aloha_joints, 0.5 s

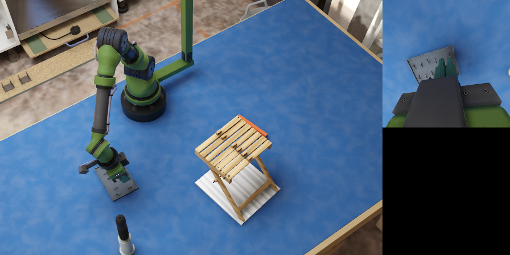R joints 54 25 6 111 -4 63 -154, 270 -236 70, 6 27 -96, 99 -17 2, 6. Camera 1139 -574 1605, -48 33 -81, 57 82 0
[0.945, 0.439, 0.104, 1.946, -0.071, 1.099, -2.694, 0.06]

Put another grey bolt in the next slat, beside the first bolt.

[0.899, 0.511, 0.234, 1.754, 0.100, 1.353, -2.641, 0.00]
